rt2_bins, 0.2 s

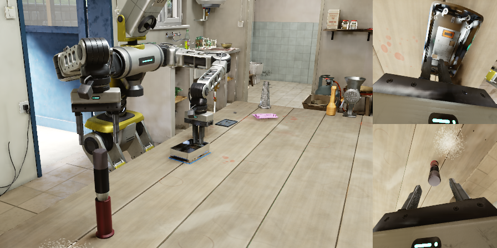R 396 -653 264, 0 -1 -100, -78 -62 0, 70. L 367 -20 60, 1 0 -100, -99 15 -1, 17. Base. Camera 967 -1302 553, -44 85 -29, 89 46 1

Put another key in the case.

0 128 128 128 128 128 128 94 129 129 117 133 118 128 239 128 128 128
